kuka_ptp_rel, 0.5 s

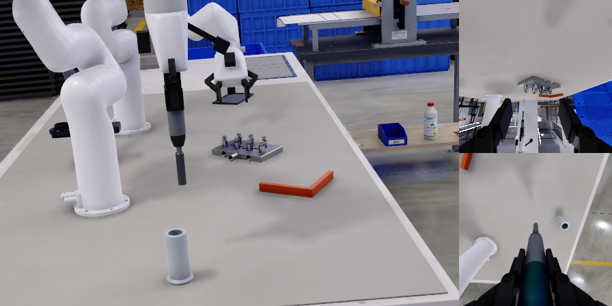R joints -22 -31 -24 130 -13 79 -45, 265 -597 307, -1 -1 -100, 9 -100 1, 31. L joints 27 -8 -28 154 57 51 45, 387 205 112, 1 -71 -71, 100 1 0, 70. Camera 347 -1870 588, 1 95 -30, 100 -3 -7

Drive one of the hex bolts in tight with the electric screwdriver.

R: PTP_REL {A1 2.73, A2 -12.06, A3 13.24, A4 8.78, A5 5.45, A6 4.83, A7 13.87}
R: GRIP(0.2)
L: PTP_REL {A1 -7.01, A2 13.49, A3 -7.14, A4 -8.53, A5 -0.20, A6 14.04, A7 -13.20}
